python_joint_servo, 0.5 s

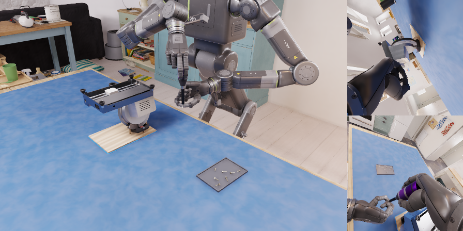R joints 64 -2 -68 104 41 -88 44, 361 177 261, -2 5 -100, 69 72 2, 28, tips 16 27 125, 23 71 125, 6 70 125, -10 43 56, -22 42 51. L joints -15 45 -38 128 -58 -34 1, 368 184 133, 92 34 -20, -34 94 0, 0, tips 19 -41 106, 20 -54 108, 6 -44 67, -10 -42 60, -21 -40 54. Torso joints 345. Base. Camera 1058 834 621, -62 -62 -49, -71 70 0
right.servo_j([1.116, -0.032, -1.188, 1.814, 0.709, -1.531, 0.770])
right.gripper.move(0.028)
right.move_thumb(0.016, 0.027, 0.125)
right.move_index(0.023, 0.071, 0.125)
right.move_middle(0.006, 0.070, 0.125)
right.move_ring(-0.010, 0.043, 0.056)
right.move_little(-0.022, 0.042, 0.051)
left.servo_j([-0.265, 0.786, -0.662, 2.238, -1.007, -0.596, 0.010])
left.gripper.move(0.000)
left.move_thumb(0.019, -0.041, 0.106)
left.move_index(0.020, -0.054, 0.108)
left.move_middle(0.006, -0.044, 0.067)
left.move_ring(-0.010, -0.042, 0.060)
left.move_little(-0.021, -0.040, 0.054)
torso.move(0.345)
base.move(0.000, 0.000, 0.000)

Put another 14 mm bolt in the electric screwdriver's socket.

right.servo_j([1.116, -0.036, -1.187, 1.799, 0.713, -1.524, 0.757])
right.gripper.move(0.013)
right.move_thumb(0.018, 0.059, 0.113)
right.move_index(0.022, 0.053, 0.120)
right.move_middle(0.006, 0.055, 0.120)
right.move_little(-0.021, 0.041, 0.051)
left.move_thumb(0.018, -0.043, 0.105)
left.move_index(0.020, -0.052, 0.107)
left.move_middle(0.006, -0.044, 0.066)
